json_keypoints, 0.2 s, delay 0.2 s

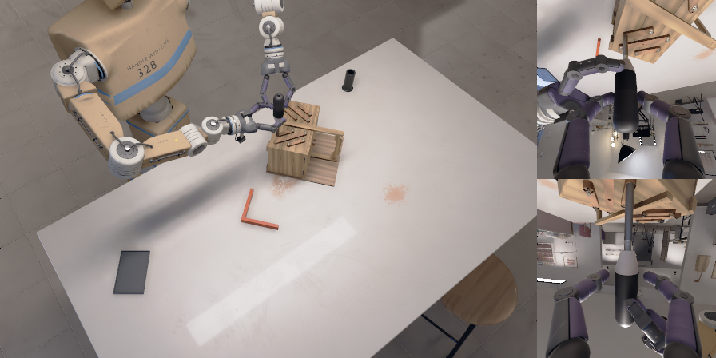R 518 64 1042, 50 85 -19, -86 51 1, 50, tips 0 -34 146, 0 33 146. L 518 73 1078, 41 -47 -79, 74 67 -1, 28, tips 0 22 145, 0 -23 146. Base. Camera 996 -780 2135, -28 47 -84, 85 52 0
{"right": {"points": [458.4, -37.7, 1064.7, 548.1, 46.3, 1041.9, 487.7, 81.7, 1042.3], "thumb": [0.0, -33.7, 145.8], "index": [0.0, 32.9, 146.3]}, "left": {"points": [469.0, 128.5, 1172.6, 535.5, 88.6, 1077.9, 499.9, 56.5, 1078.6], "thumb": [0.0, 21.6, 145.0], "index": [0.0, -22.9, 146.1]}, "base": [0.0, 0.0, 0.000]}

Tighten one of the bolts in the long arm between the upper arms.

{"right": {"points": [461.2, -46.6, 1081.6, 550.9, 37.4, 1058.8, 490.3, 72.9, 1059.2], "thumb": [0.0, -33.6, 145.8]}, "left": {"points": [471.4, 120.1, 1188.2, 532.4, 75.2, 1093.7, 507.9, 53.2, 1094.1], "thumb": [0.0, -5.1, 133.1], "index": [0.0, 18.7, 123.3]}, "base": [0.0, -0.1, 0.000]}
